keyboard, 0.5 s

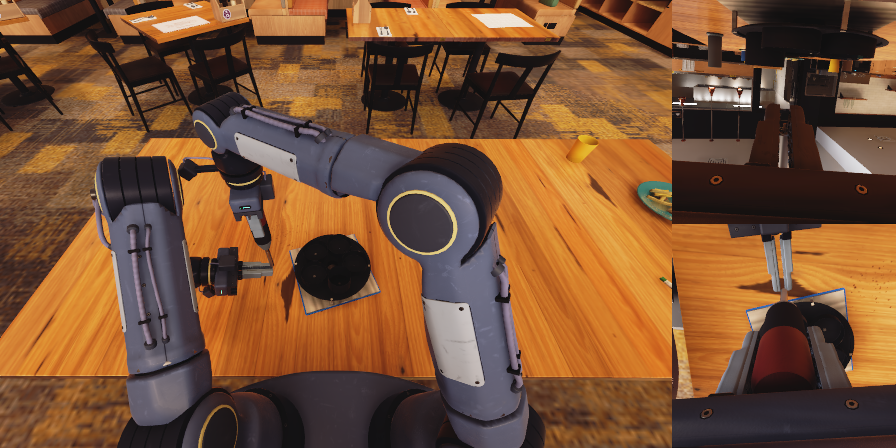R -158 436 362, -1 100 0, -17 0 99, 37. L -172 615 358, 95 24 18, -19 0 98, 6. Base. Head 0 50. Camera 729, 0 77 64, 100 0 0

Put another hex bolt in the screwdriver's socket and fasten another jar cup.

R> r16 w1 x36 L> z2
